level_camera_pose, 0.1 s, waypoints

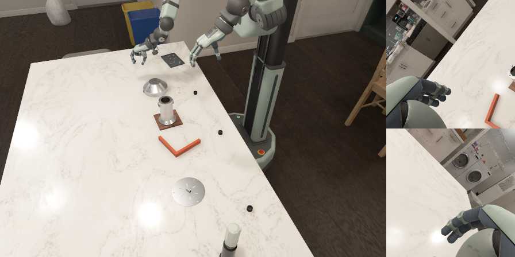R -292 729 1246, -20 98 3, -97 -20 13, 30, tips 13 18 105, 20 61 105, 5 61 105, -9 34 56. L 41 475 827, 0 100 0, 96 0 29, 81, tips 13 10 103, 18 -89 104, 3 -89 105, -11 -90 102. Base. Camera 1613, 0 70 71, 100 1 0
R427682562480598503403480513030t500500500i500500500m500500500r500500500 L510619457500600500596500529081t500500500i500500500m500500500r500500500 B500500500

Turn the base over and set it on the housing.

Rm500501500 B474539500
